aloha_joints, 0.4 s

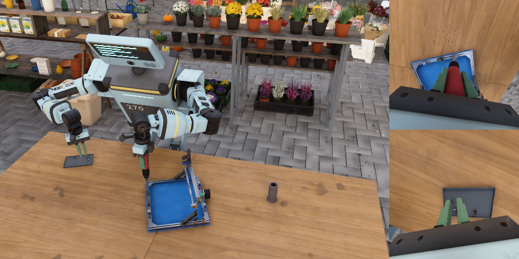R joints 89 65 -68 134 -104 85 30, 380 -241 62, 5 15 -99, 59 -80 -9, 14. L joints 121 36 -79 92 95 -102 148, 542 181 198, -4 -3 -100, -100 -1 4, 31. Torso joints 360. Base. Camera 1747 778 1190, -81 -25 -53, -28 96 -2
[2.119, 0.621, -1.371, 1.601, 1.653, -1.777, 2.576, 0.28, 1.550, 1.134, -1.185, 2.345, -1.809, 1.476, 0.525, 0.12, 0.360, 0.000, 0.000, 0.000]

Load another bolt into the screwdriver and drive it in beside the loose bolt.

[2.120, 0.621, -1.371, 1.599, 1.653, -1.779, 2.575, 0.00, 1.488, 1.276, -1.204, 2.351, -1.849, 1.520, 0.579, 0.12, 0.360, 0.000, 0.000, 0.000]
